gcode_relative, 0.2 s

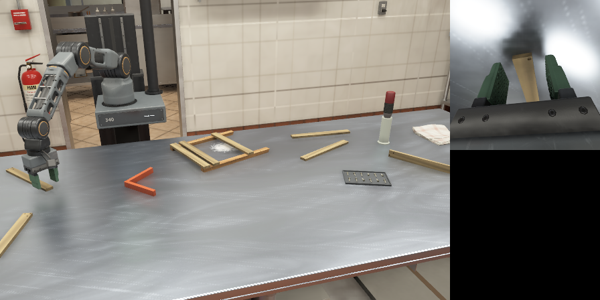R 587 -260 33, 1 -1 -100, 63 -77 1, 53. Base. Camera 1878 52 638, -89 22 -40, 25 97 -2

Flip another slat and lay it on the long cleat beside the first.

G91 G1 X-0.1 Y1.2 Z-11.3 A0.0 B0.0 C0.0 S51.1
